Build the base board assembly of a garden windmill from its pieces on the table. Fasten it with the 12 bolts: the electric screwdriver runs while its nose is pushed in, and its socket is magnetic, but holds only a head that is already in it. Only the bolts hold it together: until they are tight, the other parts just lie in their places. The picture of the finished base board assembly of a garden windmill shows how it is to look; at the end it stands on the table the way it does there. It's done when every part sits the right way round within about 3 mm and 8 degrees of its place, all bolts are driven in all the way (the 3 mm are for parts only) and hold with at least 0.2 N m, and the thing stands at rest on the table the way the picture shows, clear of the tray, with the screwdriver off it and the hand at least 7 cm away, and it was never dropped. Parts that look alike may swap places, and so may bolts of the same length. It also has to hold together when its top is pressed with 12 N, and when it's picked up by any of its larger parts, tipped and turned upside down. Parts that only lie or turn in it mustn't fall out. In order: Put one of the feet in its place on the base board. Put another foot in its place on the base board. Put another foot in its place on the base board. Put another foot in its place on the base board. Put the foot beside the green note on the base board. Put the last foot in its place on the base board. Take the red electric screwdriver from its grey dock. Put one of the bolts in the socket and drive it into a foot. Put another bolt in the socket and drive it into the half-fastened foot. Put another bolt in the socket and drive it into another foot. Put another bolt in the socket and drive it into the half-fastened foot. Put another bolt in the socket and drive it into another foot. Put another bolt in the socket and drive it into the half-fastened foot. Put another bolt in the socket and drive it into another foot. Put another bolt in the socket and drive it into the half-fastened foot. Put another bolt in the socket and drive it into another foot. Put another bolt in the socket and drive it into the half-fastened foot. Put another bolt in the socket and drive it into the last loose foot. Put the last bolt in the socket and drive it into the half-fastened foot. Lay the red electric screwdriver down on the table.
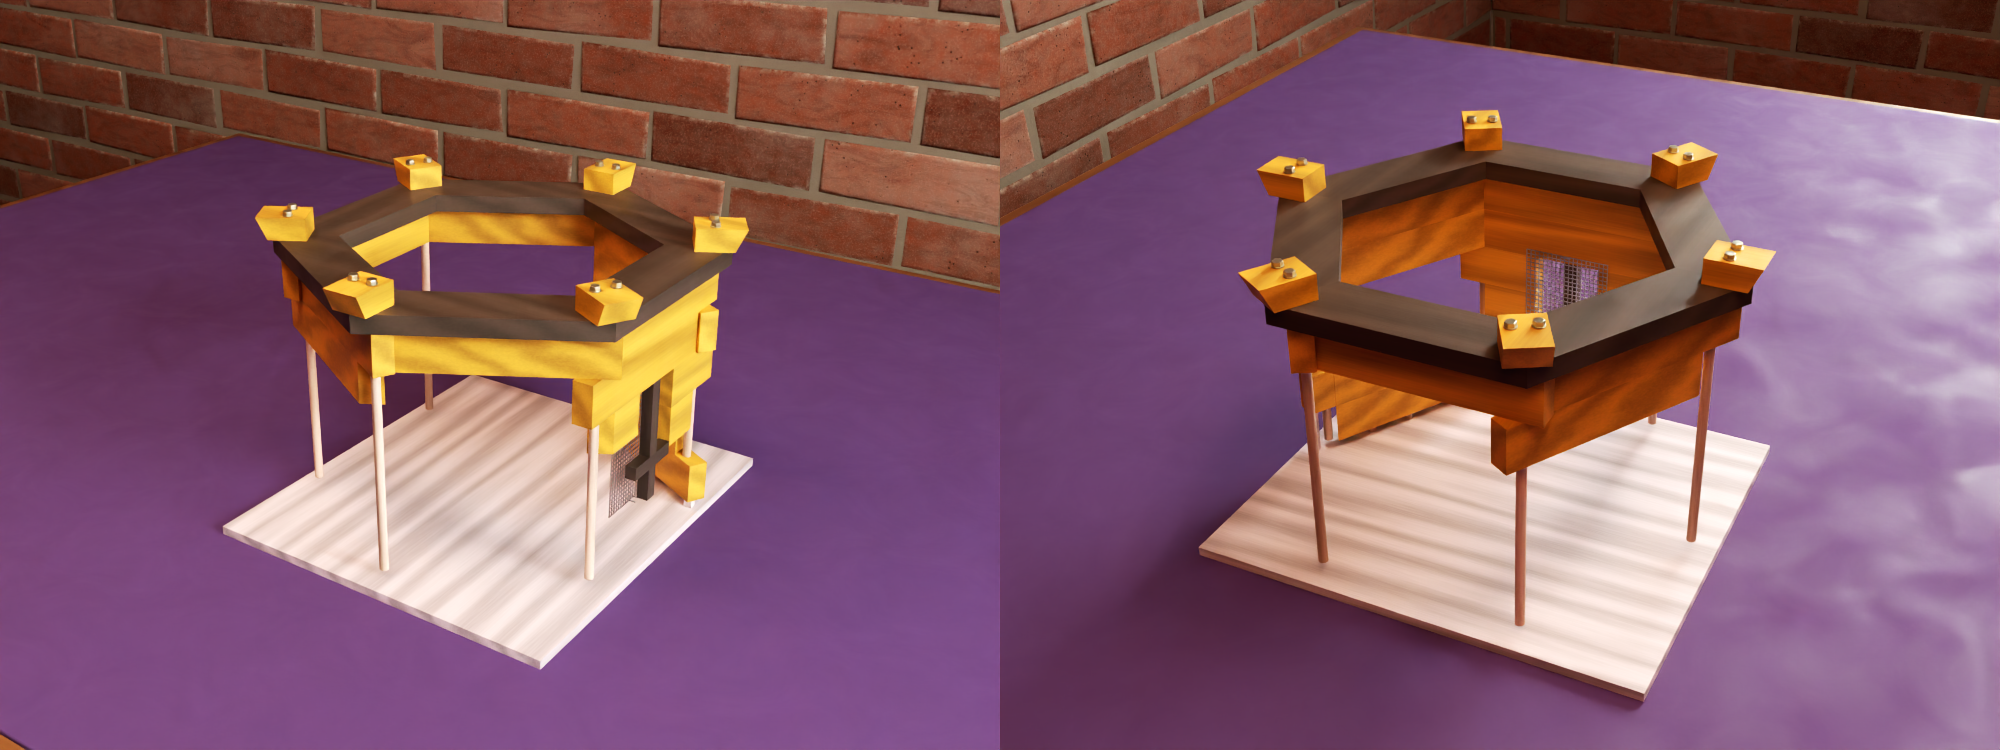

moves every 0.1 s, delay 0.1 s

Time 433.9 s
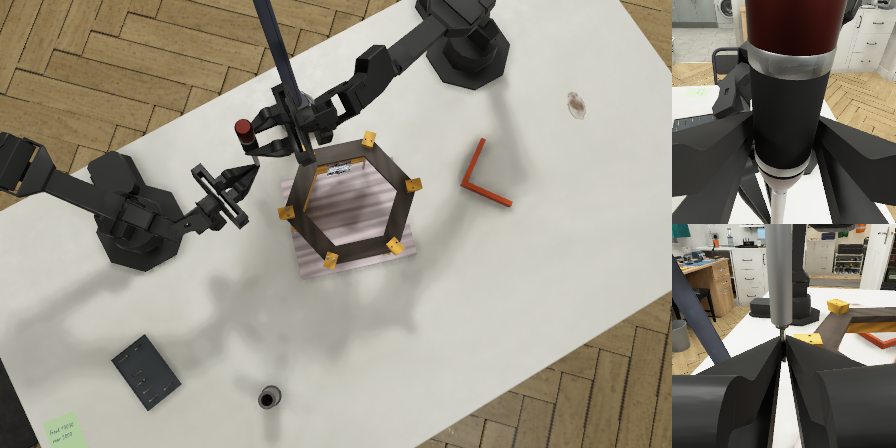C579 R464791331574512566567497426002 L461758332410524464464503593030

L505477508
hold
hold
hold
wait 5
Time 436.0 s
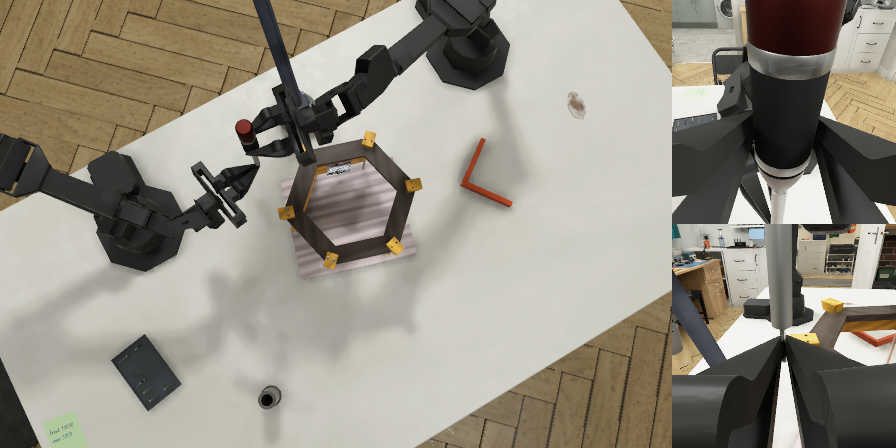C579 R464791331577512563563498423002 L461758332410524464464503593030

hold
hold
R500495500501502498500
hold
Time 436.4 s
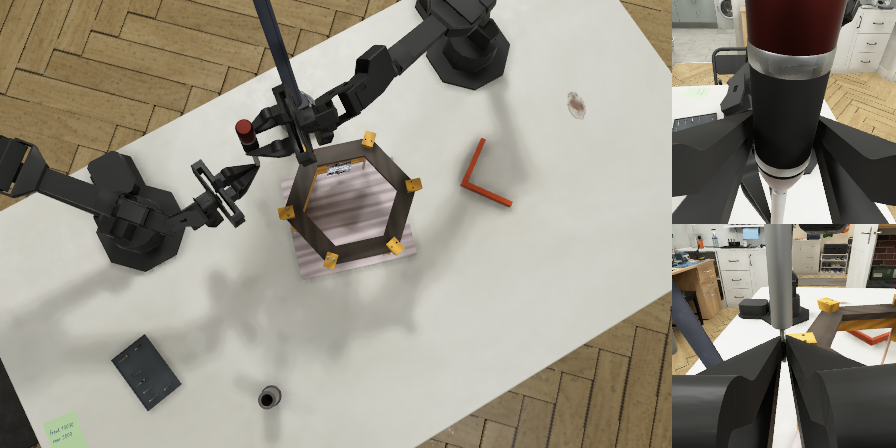C579 R464791331579512561561498421002 L461758332410524464464503593030

hold
hold
hold
hold
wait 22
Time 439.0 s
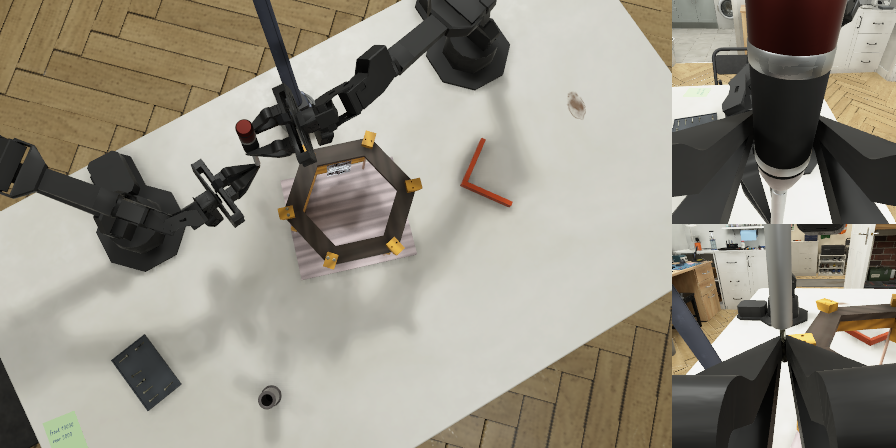C579 R464791331579511560561498420002 L461758332410524464464503593030

R499495500500500499515 L505474508
R499495500500500499514 L506471509497500505500
L507469509496500505500
hold
R499495499
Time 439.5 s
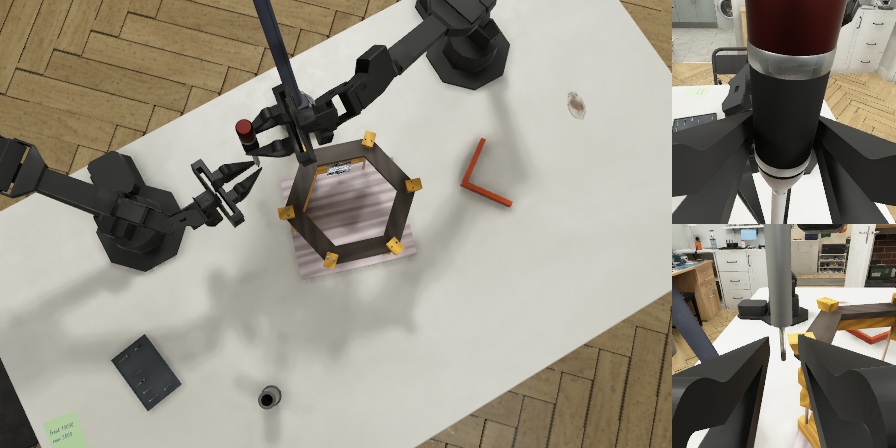C579 R464791331579512560561499421017 L461758332410524464464503593030

R495495496 L507469509
R492494494500500498500
R491494493
R490496493499500498495
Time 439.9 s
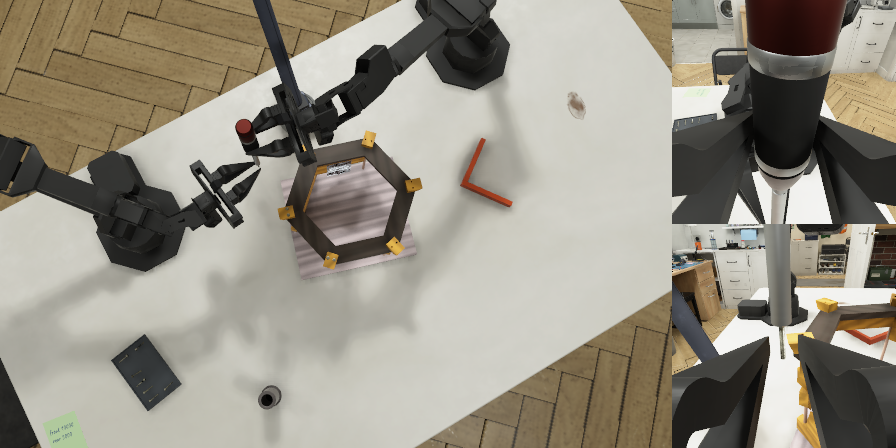C579 R463790330579511560561498421016 L461758332410524464464503593030

R488498490497500498500
R487501482490500496497
R492507469477500493500
R497513458464499490506
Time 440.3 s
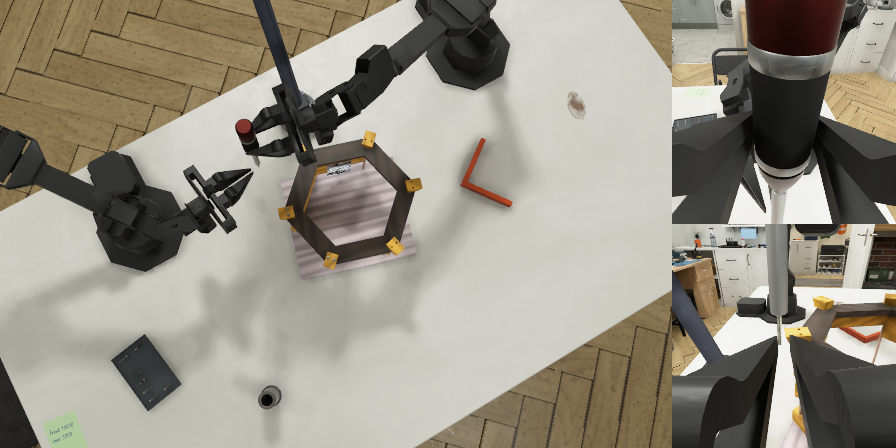C579 R460790327579512560561495421006 L461758332410524464464503593030

R502517451455497488500
R504521447452495490500
R504524446451493492500
R501526444451491494500
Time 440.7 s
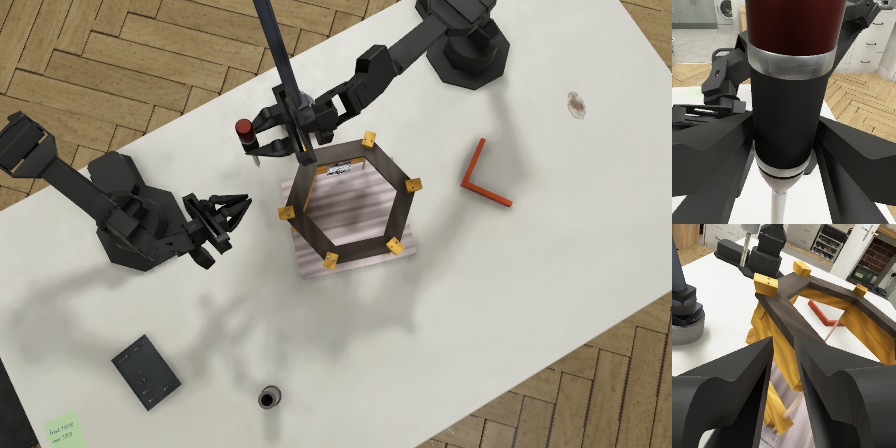C579 R459797313580529552560454434012 L461758332410524464464503593030

R497526442451489495500
R492526439451486496500
R487526439452483498500
R483527439453481501500 L508469505
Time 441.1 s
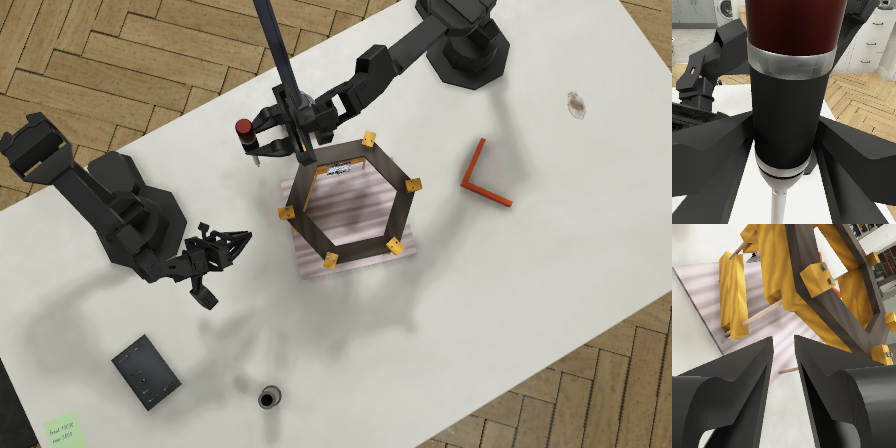C579 R458807296577550540562425477012 L461758332410523464464503593030

R479527439455479503500 L509469497498499503500
R475528438456476505500 L516466487498498503500
R471527437458473506500 L531463474497495503500
R467527437461471508500 L546470463496493502500
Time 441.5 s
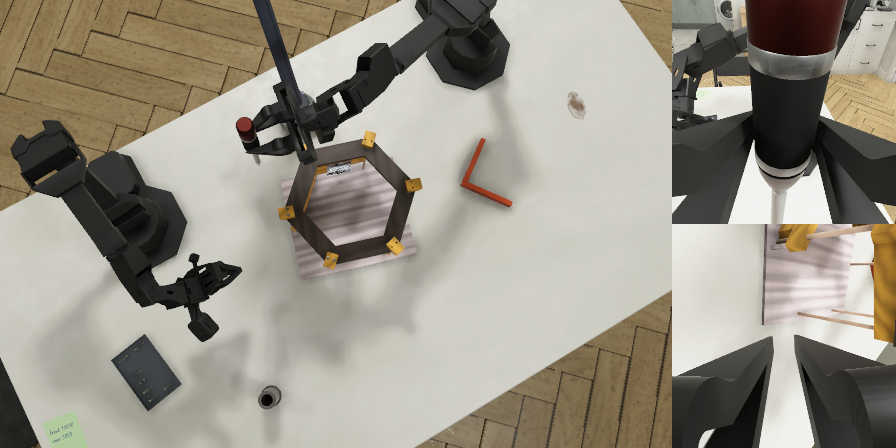C579 R452817278567569527562428532012 L462755331409523464464503593030

R462525437464470509500 L559477457497491502500
R457524439467469510500 L565483457498491502500
R453523442469468512500 L564485461498491502500
R450523445472467513500 L563483468498492503500
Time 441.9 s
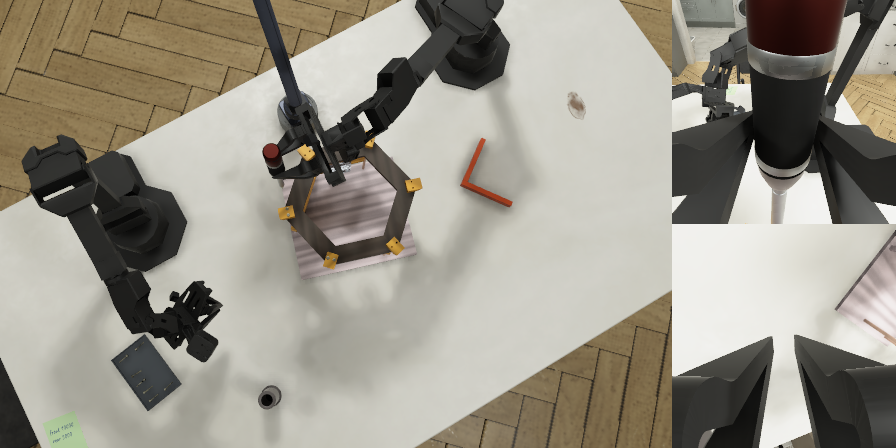C579 R440827259552584516547456577012 L476754317413525457457504590030

R447521448475466514500 L563477473497492503500
R444518450478465514500 L565476476496492503500
R442516453480464515500 L567477478496491503500
R441516455483463515500 L568479479495491504500
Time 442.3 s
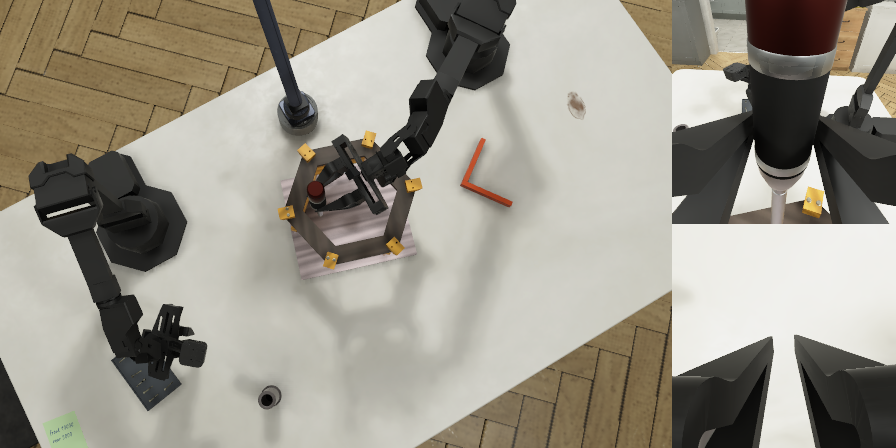C579 R423836244533594508515486598012 L495758304418527450449503586030

R441516459486464515500 L568481482496491504500
R442516463489466515500 L564483486495492504500
R448515469491470514500 L558485492496493503500
R456514474493475511500 L548487499495495503500
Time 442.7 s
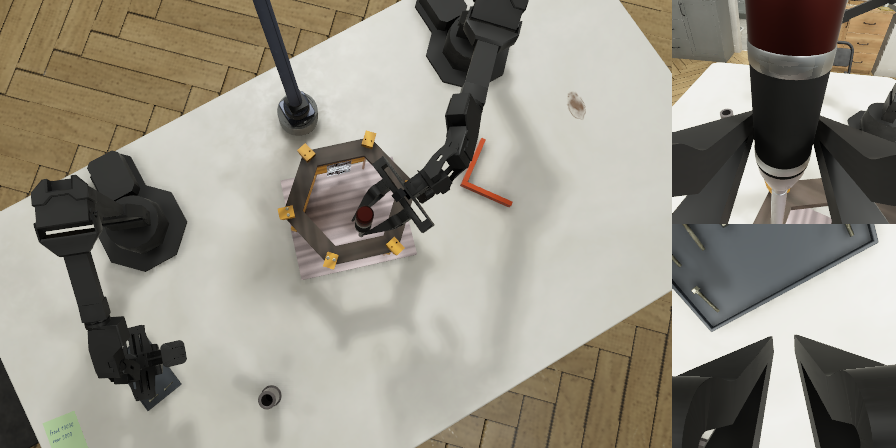C579 R404842232515599504474500596012 L516761294423526442440503580030

R467511480495481508500 L536487505496496503500
R476509485496487506500 L525486509495497503500
R485508491498493504500 L515484511
R491508494499496502500 L510482512
